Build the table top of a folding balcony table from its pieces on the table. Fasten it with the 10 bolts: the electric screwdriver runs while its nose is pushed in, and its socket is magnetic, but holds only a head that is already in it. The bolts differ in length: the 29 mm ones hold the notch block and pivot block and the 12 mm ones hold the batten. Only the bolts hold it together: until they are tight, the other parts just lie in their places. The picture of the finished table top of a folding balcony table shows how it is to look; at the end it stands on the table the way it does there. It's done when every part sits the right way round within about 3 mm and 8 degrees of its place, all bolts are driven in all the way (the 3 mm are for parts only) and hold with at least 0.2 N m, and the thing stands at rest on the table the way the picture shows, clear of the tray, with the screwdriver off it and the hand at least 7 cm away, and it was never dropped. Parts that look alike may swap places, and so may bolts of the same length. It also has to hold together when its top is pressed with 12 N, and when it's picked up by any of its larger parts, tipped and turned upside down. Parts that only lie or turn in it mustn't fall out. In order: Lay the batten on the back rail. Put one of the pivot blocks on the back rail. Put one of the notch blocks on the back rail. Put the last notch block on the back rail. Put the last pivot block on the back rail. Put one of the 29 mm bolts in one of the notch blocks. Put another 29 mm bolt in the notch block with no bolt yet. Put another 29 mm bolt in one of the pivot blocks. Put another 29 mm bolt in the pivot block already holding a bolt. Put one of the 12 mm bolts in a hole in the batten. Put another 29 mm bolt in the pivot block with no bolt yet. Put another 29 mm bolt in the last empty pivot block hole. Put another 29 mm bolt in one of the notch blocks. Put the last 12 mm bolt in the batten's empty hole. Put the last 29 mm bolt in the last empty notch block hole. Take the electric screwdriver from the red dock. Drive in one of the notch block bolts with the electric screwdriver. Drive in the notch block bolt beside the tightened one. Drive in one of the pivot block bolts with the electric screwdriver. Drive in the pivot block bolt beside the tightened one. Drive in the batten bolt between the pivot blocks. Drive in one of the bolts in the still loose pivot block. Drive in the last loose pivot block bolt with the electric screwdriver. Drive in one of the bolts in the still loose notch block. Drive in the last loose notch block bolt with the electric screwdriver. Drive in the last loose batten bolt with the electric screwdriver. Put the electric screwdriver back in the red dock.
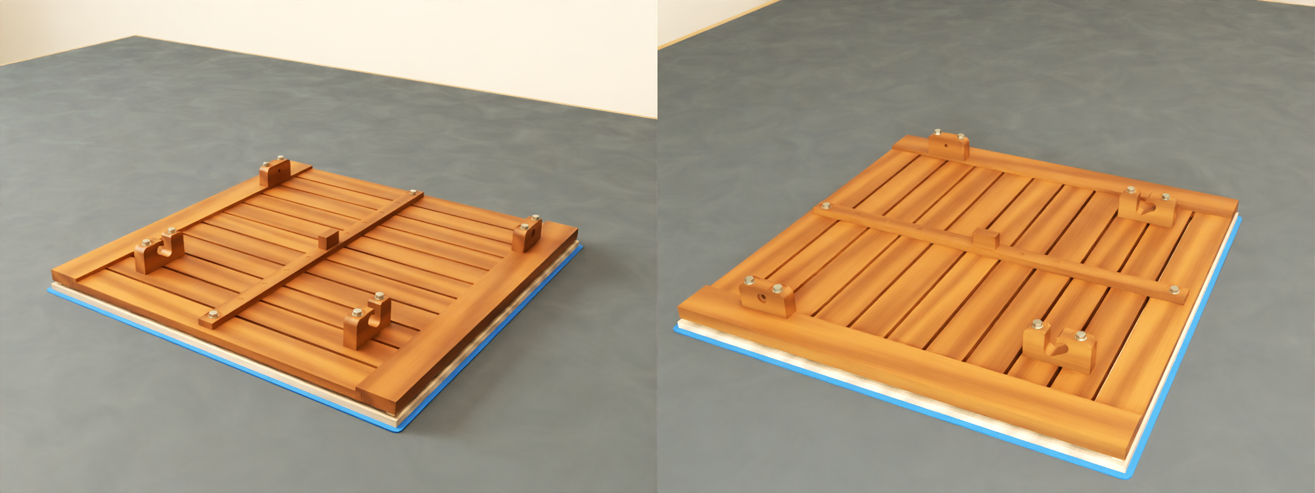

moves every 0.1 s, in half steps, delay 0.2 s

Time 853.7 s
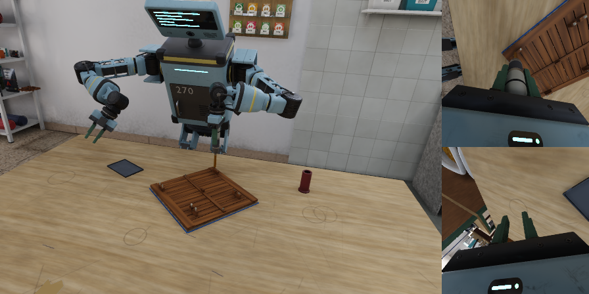C524 R359631539446577467581559505028e334570609 L501622528499600501475500403031e575581541

hold
L500510500
hold
hold
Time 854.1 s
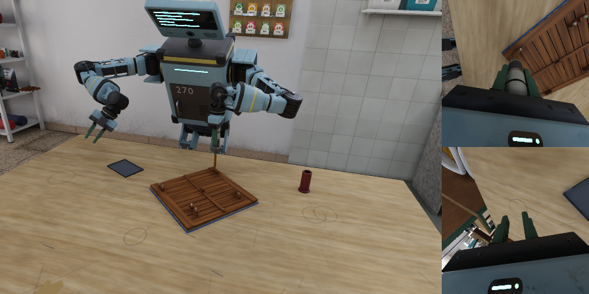C524 R359631539446577467581559505028e334570609 L501622528499600500475500403031e575581541

hold
hold
L500510500
hold
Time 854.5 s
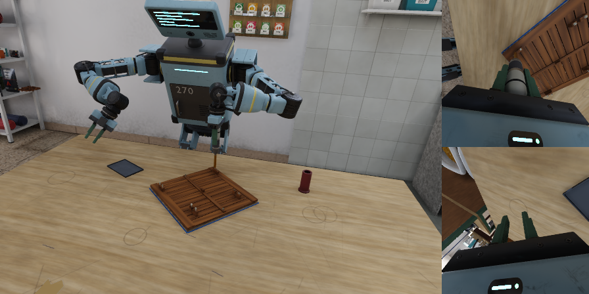C524 R359631539446577467581559505028e334570609 L501623528499600500475500403031e575581541

hold
L502510500
hold
hold
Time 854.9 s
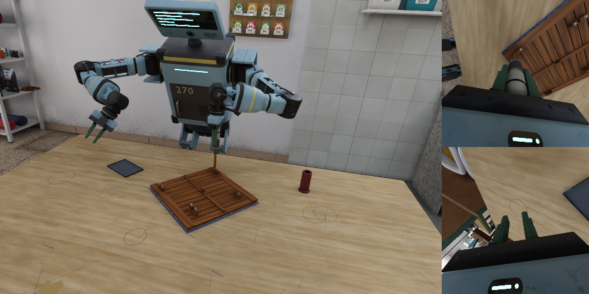C524 R359631539446577467581559505028e334570609 L501623528499600500475500403031e575581541

L500510500
hold
hold
L500510500
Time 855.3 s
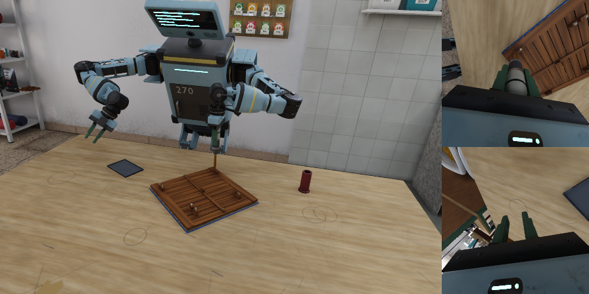C524 R359631539446577467581559505028e334570609 L501623528499600500475500403031e575581541

hold
hold
L502510500
hold
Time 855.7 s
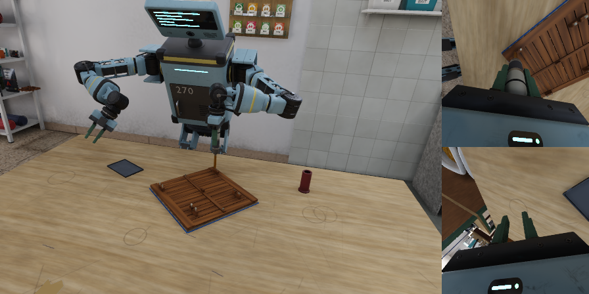C524 R359631539446577467581559505028e334570609 L501623528499600500475500403031e575581541

hold
L500510500
hold
L500510500
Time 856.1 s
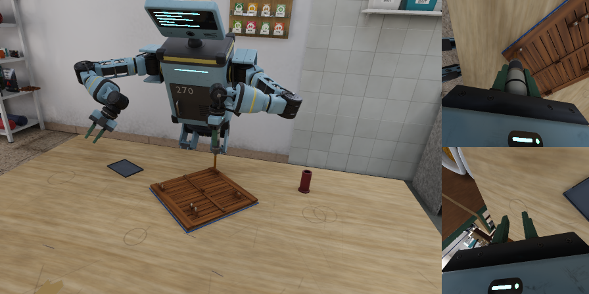C524 R359631539446577467581559505028e334570609 L501623528499600500475500403031e575581541

hold
L502510500
hold
hold
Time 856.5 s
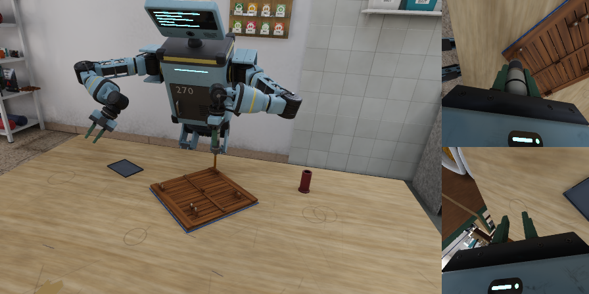C524 R359631539446577467581559505028e334570609 L501623528499600500476500403031e575581541

hold
hold
hold
Le473598523
hold
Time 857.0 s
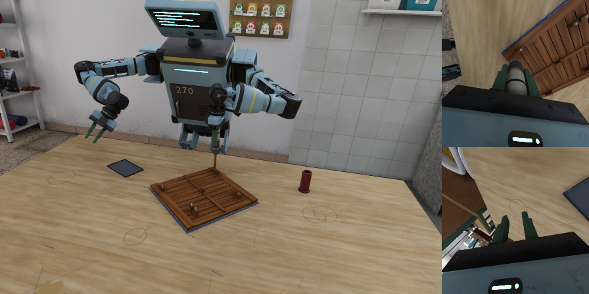C524 R359631539446577467581559505028e334570609 L501623528499600500475500403031e575581541

hold
L502508500
L500492500
L500478500
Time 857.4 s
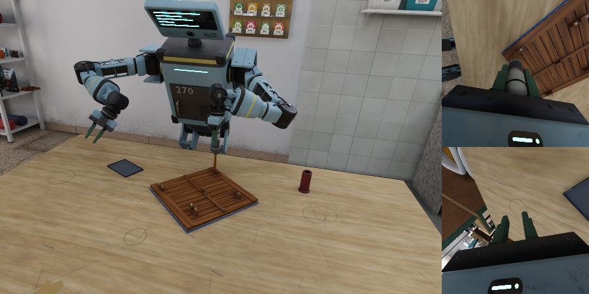C524 R359631539446577467581559505028e334570609 L501623528499600500475500403031e572593544

L500482500
hold
L500496500
hold
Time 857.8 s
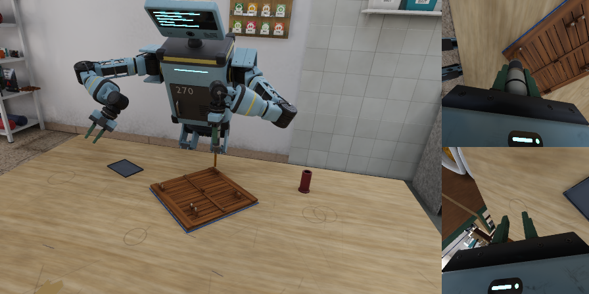C524 R359631539446577467581559505028e334570609 L501620528499600500475500403031e571592543

hold
L498496499
L495486497e494488491
L479480491e483476482
L452488481e461468468
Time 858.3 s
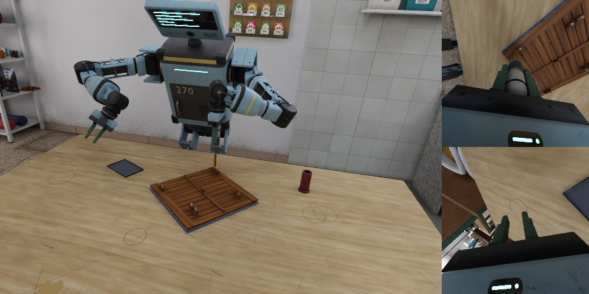C524 R359631539445577467581559505028e334570609 L500619528499600500475500403031e571591542

L429498472e445460460
L418502467e436450458
L417498465e433442461
L420496466e430446468
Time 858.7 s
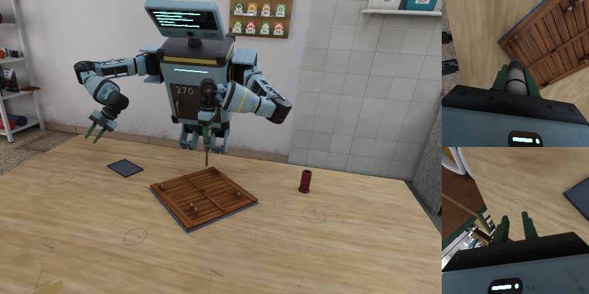C524 R359631539445577467581559505028e334570609 L489618523500600501475501403031e563585536

L427498473
L444508481
L464520488
L484520494
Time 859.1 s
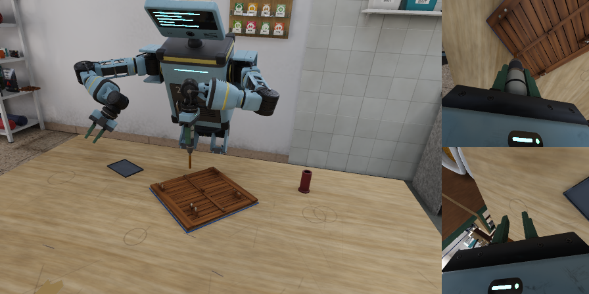C524 R359631539445577467581559505028e334570609 L471619516500600501475500403031e546576529

L497512497
L500504498
hold
L500500500
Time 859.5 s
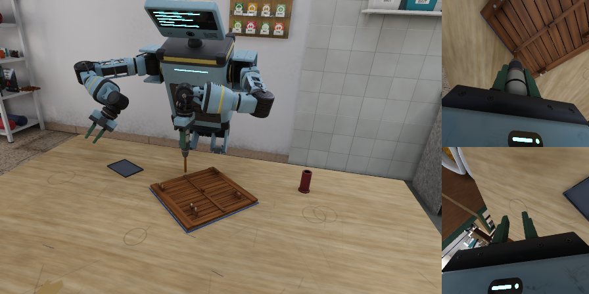C524 R359631539445577467581559505028e334570609 L469622515499600500475500403031e544577529

hold
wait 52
L500500502
L500504502
L500508502
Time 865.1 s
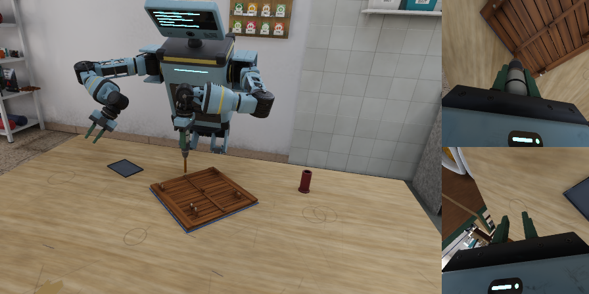C524 R359631539446577467581559505028e334570609 L469622515499600500475500403031e544578529

L500508502
L500508500
L502506500
L502504500
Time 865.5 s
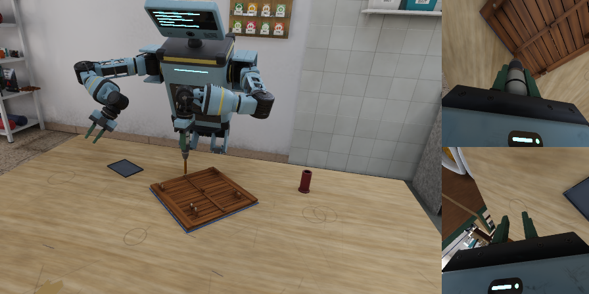C524 R359631539446577467581559505028e334570609 L469624515499600500475500403031e544579530

L500502500
L500502500
L500498500
hold
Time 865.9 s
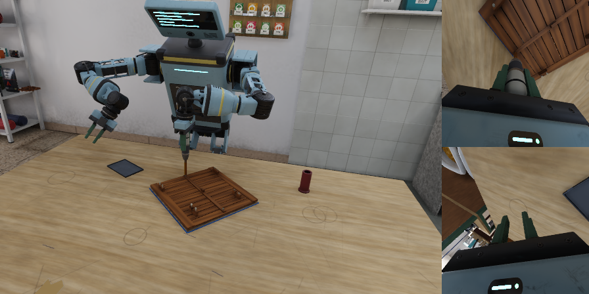C524 R359631539446577467581559505028e334570609 L469625515499600500475500403031e544579530

hold
hold
hold
hold
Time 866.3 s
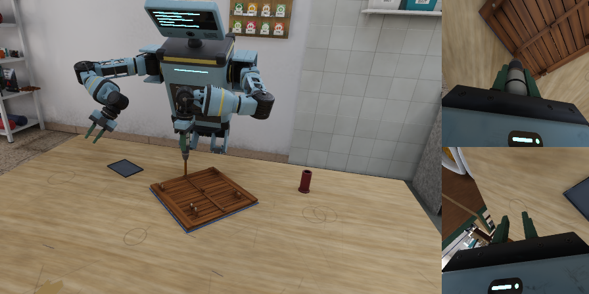C524 R359631539446577467581559505028e334570609 L470625515499600500475500403031e544579530

hold
hold
hold
hold
hold
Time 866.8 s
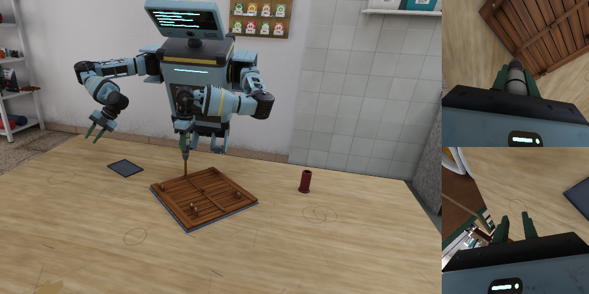C524 R359631539446577467581559505028e334570609 L470625515499600500475500403031e544579530

L500496500
hold
L500496502
hold
L500500502
L500504502
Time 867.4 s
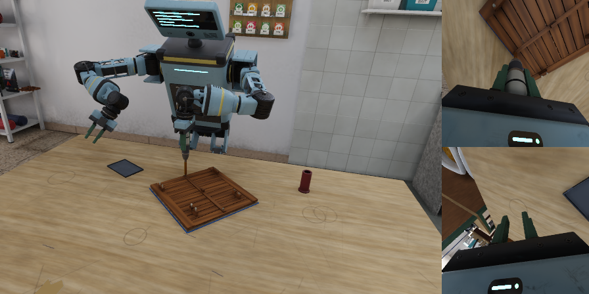C524 R359631539446577467581559505028e334570609 L470624515499600500475500403031e544579530

L500504500
L500498500
hold
hold
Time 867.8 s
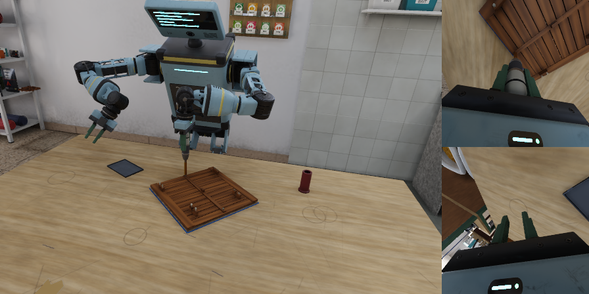C524 R359631539446577467581559505028e334570609 L470625516499600500475500403031e544579530

hold
hold
hold
hold
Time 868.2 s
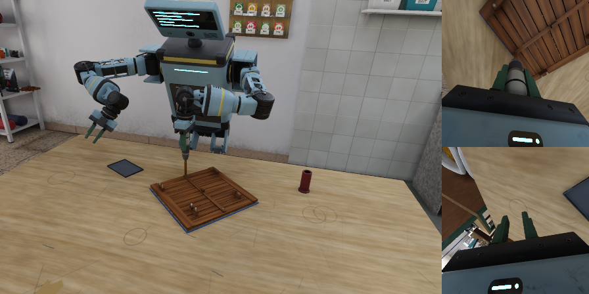C524 R359631539446577467581559505028e334570609 L470625516499600500475500403031e544579530

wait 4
L502504500
L502510500
L500512500
L500512500
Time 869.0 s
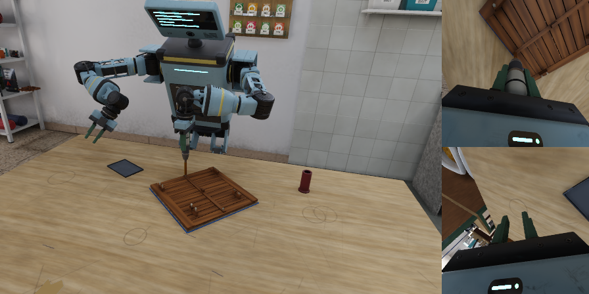C524 R359631539446577467581559505028e334570609 L470625516499600500475500403031e544579530

hold
L502510500
hold
L502510501
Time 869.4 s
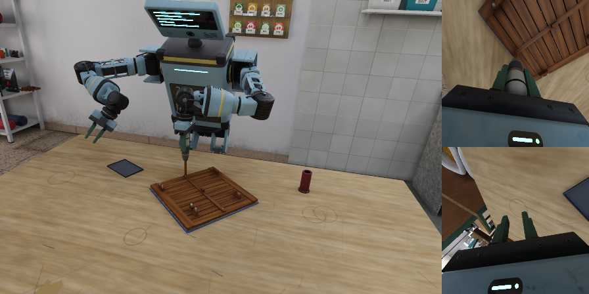C524 R359631539446577467581559505028e334570609 L469626515499600500475500403031e544580530

L500512502
hold
L502510500
L502510500
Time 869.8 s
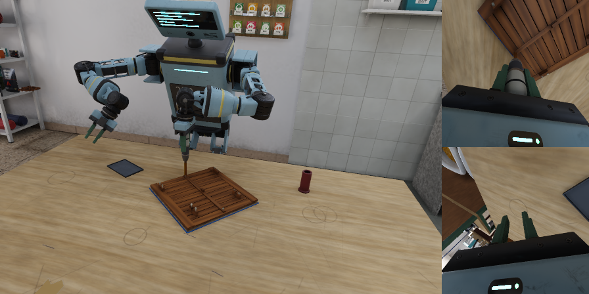C524 R359631539446577467581559505028e334570609 L469626515499600500475500403031e544580530

L502512500
hold
hold
L500512500
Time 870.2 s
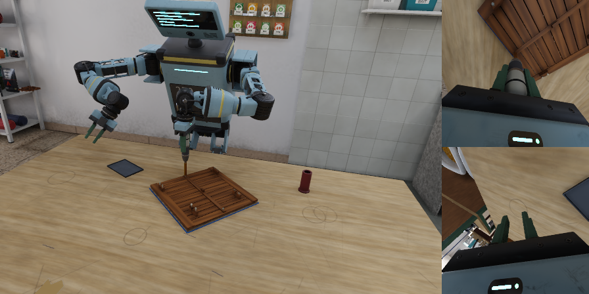C524 R359631539446577467581559505028e334570609 L469627515499600500475500403031e544580530

hold
hold
hold
L502512500
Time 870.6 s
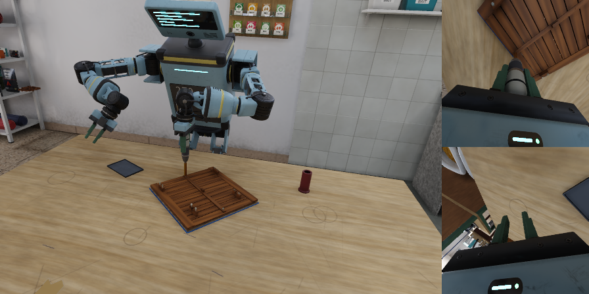C524 R359631539446577467581559505028e334570609 L469627515499600500475500403031e544580530

hold
hold
hold
L500512500
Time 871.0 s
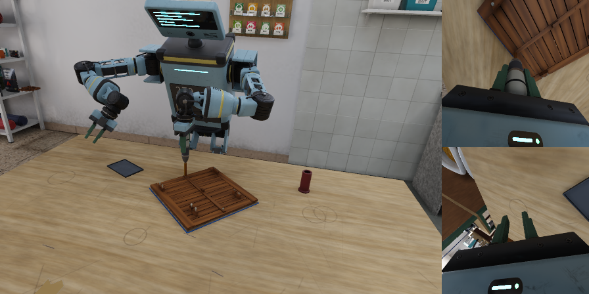C524 R359631539446577467581559505028e334570609 L469627515499600500475500403031e544580530

hold
hold
L502512500
hold
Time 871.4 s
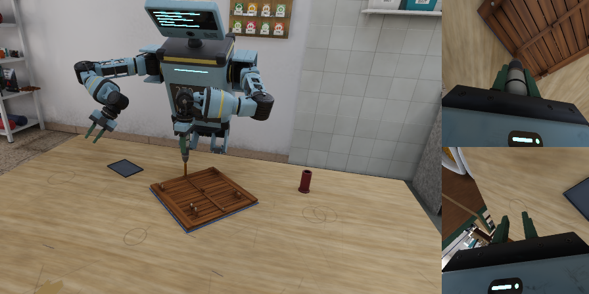C524 R359631539445577467581559505028e334570609 L469627515499600500475500403031e544580530

hold
L500512500
hold
hold
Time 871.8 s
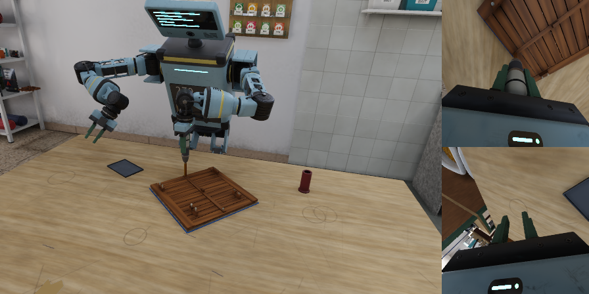C524 R359631539445577467581559505028e334570609 L469627515499600500475500403031e544580530

L502512500
hold
L502512500
hold
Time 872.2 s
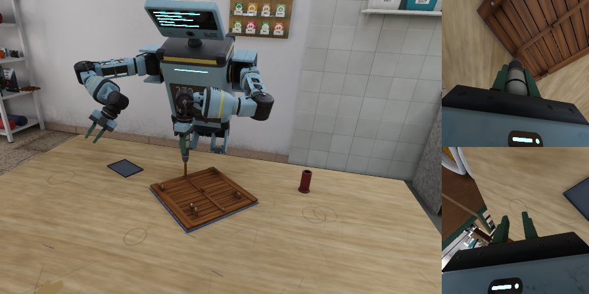C524 R359631539446577467581559505028e334570609 L469628515499600500475500403031e544581530

hold
L502514500
hold
hold
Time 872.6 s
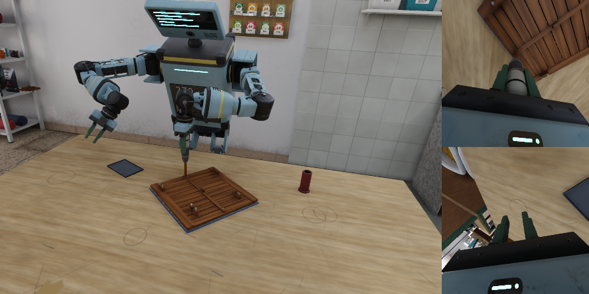C524 R359631539446577467581559505028e334570609 L469628515499600500475500403031e544581530

hold
hold
Le475606533
hold
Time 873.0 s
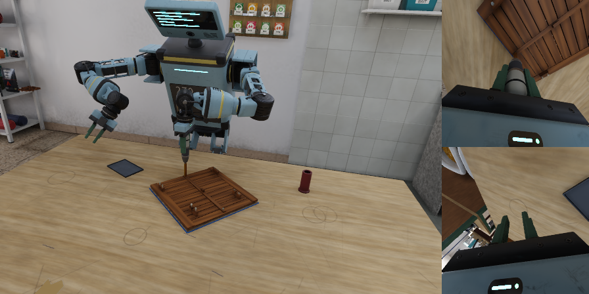C524 R359631539445577467581559505028e334570609 L469628515499600500475500403031e544581530

hold
hold
L502512500
L502500500500500498500
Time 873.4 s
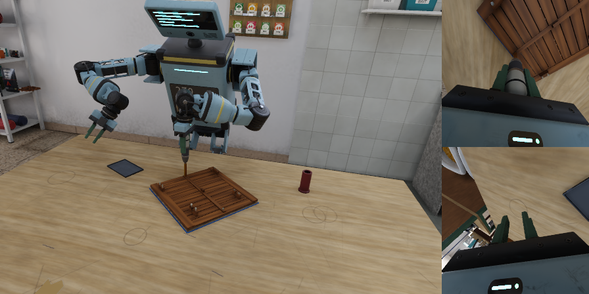C524 R359631539446577467581559505028e334570609 L469628515499600500475500403031e541593534

L502482500
L502480500
L502486500
hold
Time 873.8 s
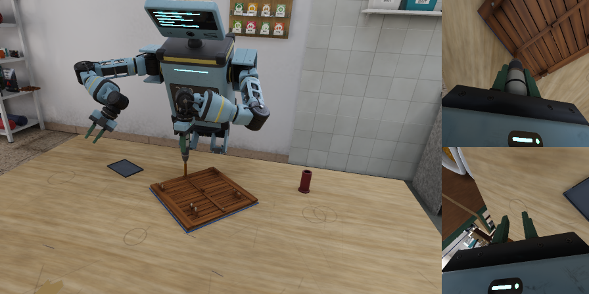C524 R359632539446577467581559505028e334570609 L469626515499600500475500403031e541593534

hold
hold
L500498500
L500490500
L500478502e504474491
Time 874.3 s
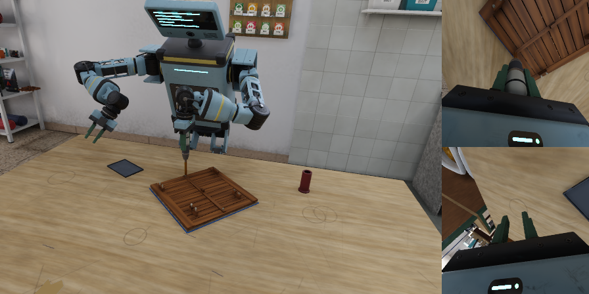C524 R359631539446577467581559505028e334570609 L470625515500600500475500403031e540592533

L492468492e500450482
L479464474e486436479
L459472452e462436480
L443484434
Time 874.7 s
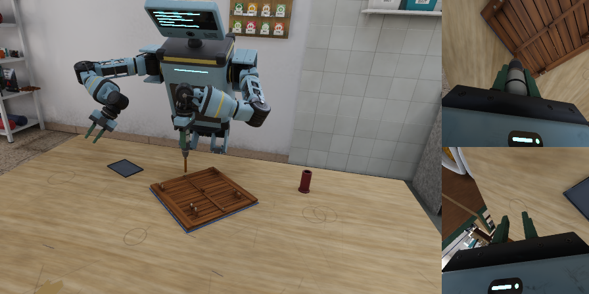C524 R359631539445577467581559505028e334570609 L468620514500600500475500403031e539583530

L435492429
L438494431
L444494440498502500500
L455496449
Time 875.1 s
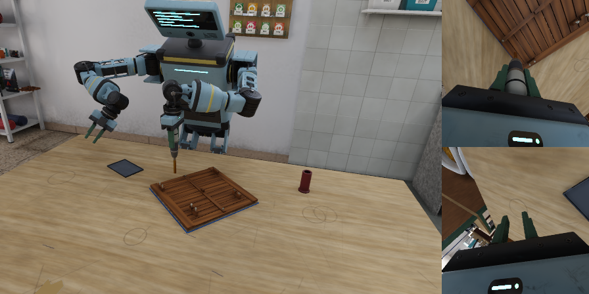C524 R359631539445577467581559505028e334570609 L456616500500600501475501403031e523575529

L469502466
L485508481
L496508493
hold
